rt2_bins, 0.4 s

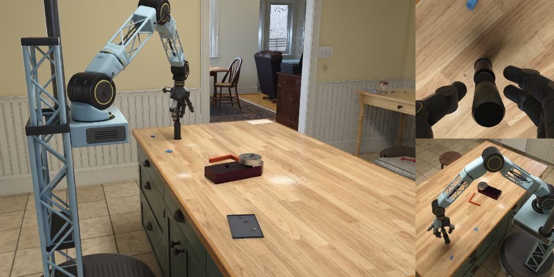R 554 583 898, -3 8 -100, 68 73 4, 54, tips 0 -39 176, 30 35 178, 0 39 178, -30 121 160. Camera -14 -1526 1362, 32 91 -26, 94 -33 0

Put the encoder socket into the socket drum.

0 128 128 160 128 128 128 172 128 129 128 128 128 128 128 126 128 128 129 127
